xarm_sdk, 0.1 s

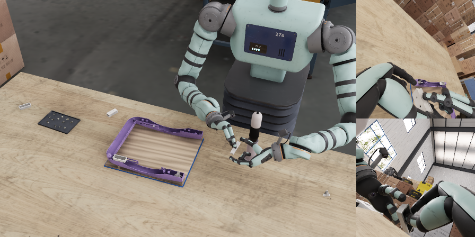R 503 -4 170, 55 65 -52, 53 20 82, 0, tips 13 33 103, 14 44 105, 5 37 55. L 510 11 164, -25 -97 -1, -84 21 50, 41, tips 12 -2 105, 12 -75 105, 5 -36 58. Base. Camera 1505 195 1132, -71 -28 -64, -38 93 1
right.set_servo_cartesian([503.1, -3.7, 169.6, 122.4, -13.5, 131.1])
right.set_gripper_position(0)
right.move_thumb(13.1, 33.1, 103.1)
right.move_index(13.9, 44.2, 104.5)
right.move_middle(5.4, 36.9, 55.3)
left.set_servo_cartesian([509.9, 10.7, 164.4, 90.7, -60.3, -15.0])
left.set_gripper_position(438)
left.move_thumb(12.5, -1.5, 104.7)
left.move_index(12.1, -74.7, 105.2)
left.move_middle(5.4, -36.5, 58.1)
base.move(0.0, 0.0, 0.0)

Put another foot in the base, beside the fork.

right.set_servo_cartesian([503.2, -3.7, 169.6, 122.4, -13.5, 131.1])
right.move_thumb(13.2, 35.7, 102.3)
right.move_index(14.8, 41.7, 103.5)
right.move_middle(5.4, 37.0, 55.3)
left.set_servo_cartesian([510.2, 11.3, 164.1, 90.7, -60.3, -15.1])
left.set_gripper_position(454)
left.move_thumb(12.9, -1.3, 104.7)
left.move_index(12.2, -75.8, 105.1)
left.move_middle(5.4, -37.0, 61.0)
base.move(0.0, 0.2, 0.0)
